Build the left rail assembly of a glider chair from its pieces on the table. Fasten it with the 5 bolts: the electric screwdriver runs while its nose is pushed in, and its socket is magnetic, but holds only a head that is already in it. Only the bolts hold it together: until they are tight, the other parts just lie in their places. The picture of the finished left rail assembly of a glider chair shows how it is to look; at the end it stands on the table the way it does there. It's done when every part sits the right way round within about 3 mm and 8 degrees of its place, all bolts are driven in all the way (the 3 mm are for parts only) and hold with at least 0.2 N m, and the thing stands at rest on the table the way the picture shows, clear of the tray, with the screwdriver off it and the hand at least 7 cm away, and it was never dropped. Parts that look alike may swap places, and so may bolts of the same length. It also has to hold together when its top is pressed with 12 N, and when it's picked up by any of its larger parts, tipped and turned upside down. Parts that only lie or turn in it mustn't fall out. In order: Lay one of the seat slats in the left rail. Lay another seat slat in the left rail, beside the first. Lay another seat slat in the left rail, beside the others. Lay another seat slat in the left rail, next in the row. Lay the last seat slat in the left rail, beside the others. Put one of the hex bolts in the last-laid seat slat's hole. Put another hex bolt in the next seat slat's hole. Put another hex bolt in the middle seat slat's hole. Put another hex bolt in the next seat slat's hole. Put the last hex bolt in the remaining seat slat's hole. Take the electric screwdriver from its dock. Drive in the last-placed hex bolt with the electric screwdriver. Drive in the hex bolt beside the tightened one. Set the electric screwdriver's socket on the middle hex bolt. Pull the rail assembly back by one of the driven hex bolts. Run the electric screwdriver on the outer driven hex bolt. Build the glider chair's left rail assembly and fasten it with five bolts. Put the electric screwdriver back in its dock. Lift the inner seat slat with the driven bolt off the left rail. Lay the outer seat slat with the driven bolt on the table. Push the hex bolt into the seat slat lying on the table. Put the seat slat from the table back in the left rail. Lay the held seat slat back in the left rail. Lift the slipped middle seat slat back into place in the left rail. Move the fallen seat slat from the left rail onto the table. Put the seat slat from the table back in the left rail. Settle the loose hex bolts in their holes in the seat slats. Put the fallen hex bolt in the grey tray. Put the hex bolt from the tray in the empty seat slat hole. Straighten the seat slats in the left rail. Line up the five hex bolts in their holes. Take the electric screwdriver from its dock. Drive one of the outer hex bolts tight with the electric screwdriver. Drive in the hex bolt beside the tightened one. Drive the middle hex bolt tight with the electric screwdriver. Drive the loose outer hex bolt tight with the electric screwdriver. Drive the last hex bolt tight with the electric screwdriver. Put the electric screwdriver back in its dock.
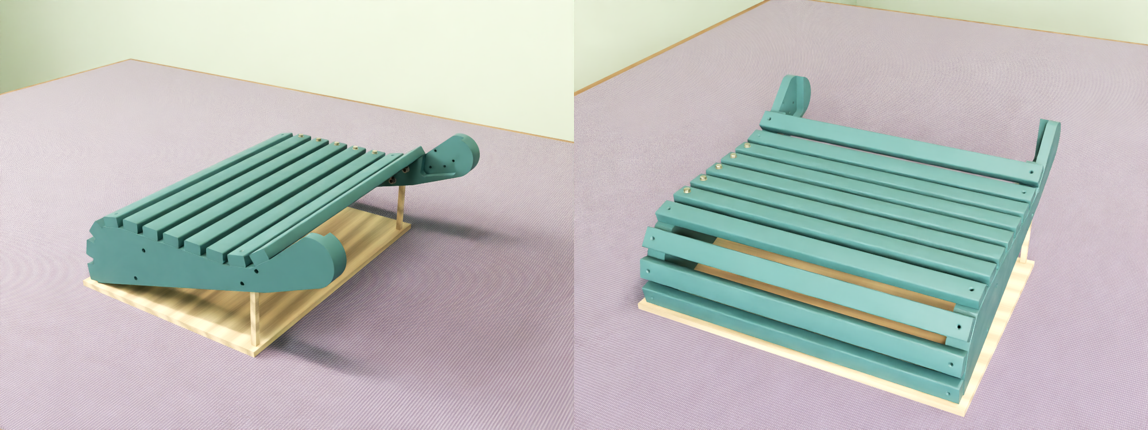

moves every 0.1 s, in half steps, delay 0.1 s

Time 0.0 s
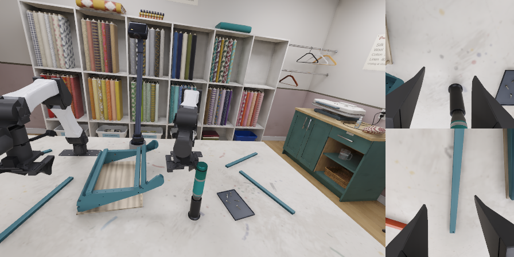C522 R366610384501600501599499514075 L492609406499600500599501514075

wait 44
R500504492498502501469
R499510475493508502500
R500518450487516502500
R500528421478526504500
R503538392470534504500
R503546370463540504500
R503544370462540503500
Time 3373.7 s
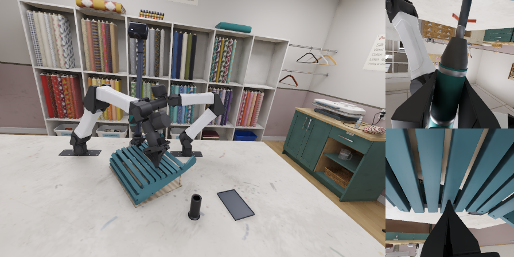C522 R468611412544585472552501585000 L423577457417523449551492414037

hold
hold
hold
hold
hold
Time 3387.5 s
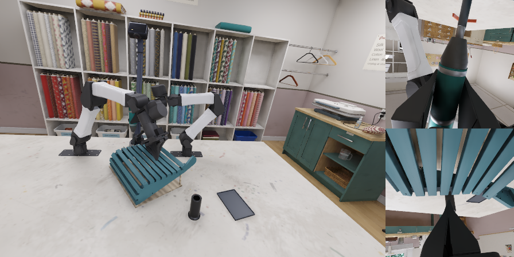C522 R468601413550581469555498584000 L423577457417523449551492414037

hold
hold
hold
hold
hold
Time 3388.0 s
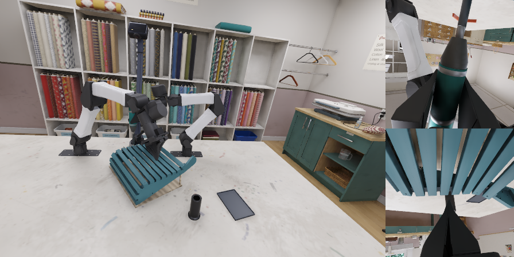C522 R468601413550581469554498584000 L423577457417523449551492414037

hold
hold
hold
hold
hold
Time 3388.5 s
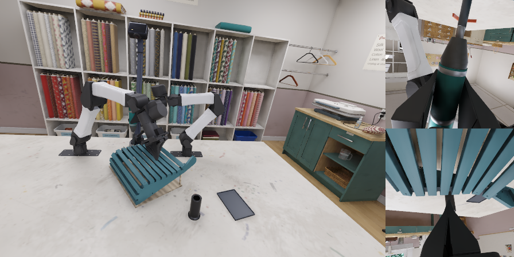C522 R468601413550581469554498584000 L423577457417523449551492414037

hold
hold
hold
hold
hold
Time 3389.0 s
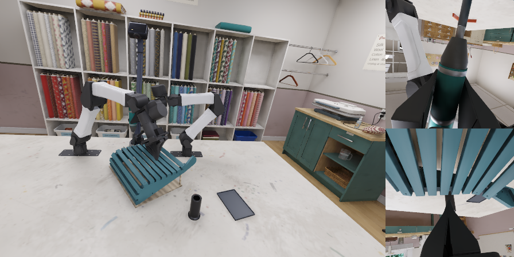C522 R468601413550581469554498584000 L423577457417523449551492414037

hold
hold
hold
hold
hold
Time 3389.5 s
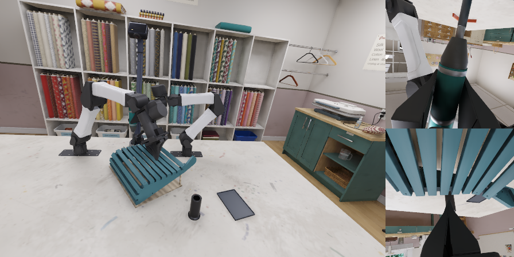C522 R468601413550581469554498584000 L423577457417523449551492414037

R499468504498498493540
R497454510496494493540
R495432517495490490540
R486398527489482486537
R478362539486476483500
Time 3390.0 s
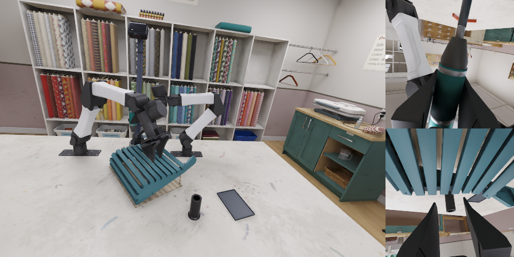C522 R468600413551580469554498584053 L423577457417523449551492414037

R468332551481468480500
R461312561477464479500
R451308567475462478500
R439316572475462480500
R428330575475462484500
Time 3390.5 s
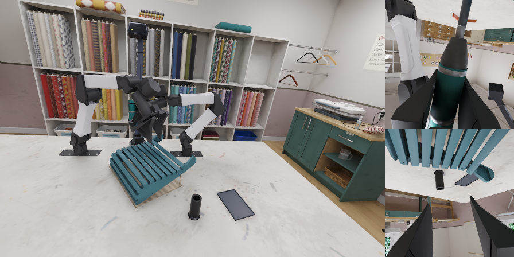C522 R464577419563572469542502591062 L423577457417523449551492414037

R419344576475460486500
R409354575474460488500
R402360577472460488500
R391366579470460487500
R386372581469460487500
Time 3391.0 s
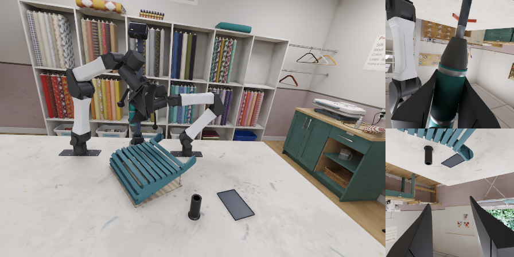C522 R453553430574561473526511596062 L423577457417523449551492414037

R380380581467460486500
R376388580466460488500
R371400579464460487500
R367412577464460487500
R360428578464460489500
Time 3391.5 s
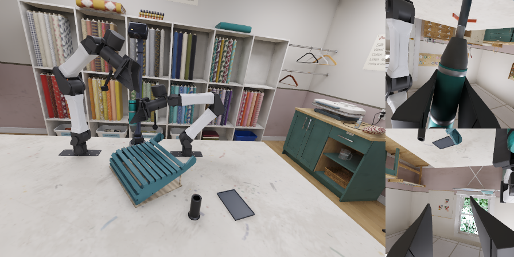C522 R436533441585549478510526596062 L423577457417523449551492414037

R357440577461460491500
R354454572458460494500
R352470563457462496500
R350484550453464497500
R349496537451468498500
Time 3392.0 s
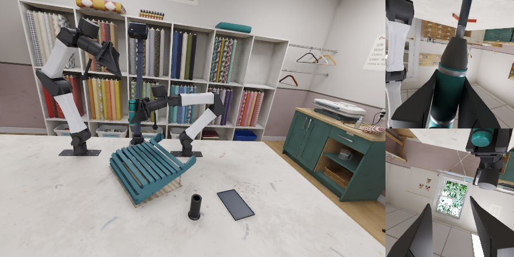C522 R413520454593534490493545589062 L423577457417523449551492414037

R349508531449468495500
R353518524449468495500
R366530510449468497500
R377540501444466498500
R403554496443464502500
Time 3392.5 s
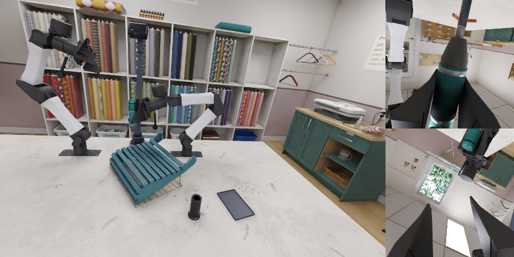C522 R389519461597525500483565574062 L423577457417523449551492414037

R431568488440466505500
R461572484440468507500
R488570484440470505500
R512572487441472510500
R532576491442476514500
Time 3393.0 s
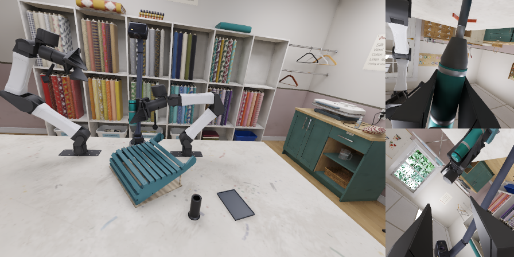C522 R379529460595528513469581550062 L423577457417523449551492414037

R542566493446482513500
R547554497452486513500
R546544499459490511500
R547540503464490510500
R552548507462490516500
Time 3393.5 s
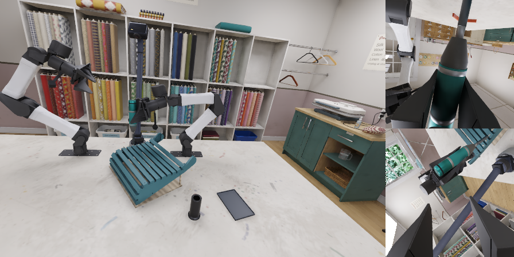C522 R384542460589544514454585524062 L423577457417523449551492414037

R561562512456488521500
R568574516451488525500
R572586519447490532500
R570592518442494533500
R561594514440498532500
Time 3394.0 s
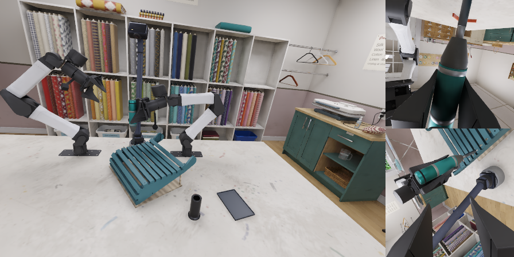C522 R393554464581557511442581501062 L423577457417523449551492414037

R551590505441502531500
R546584501442506527500
R540578497443506525500
R538574499443504523500
R535572502445504523500
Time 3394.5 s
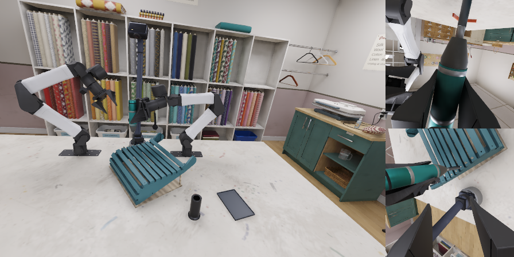C522 R401569466568573492428564474062 L423577457417523449551492414037

R531566501446504522500
R527556500453502519500
R521546498458502515500
R517538499461500511500
R513532498466500511500
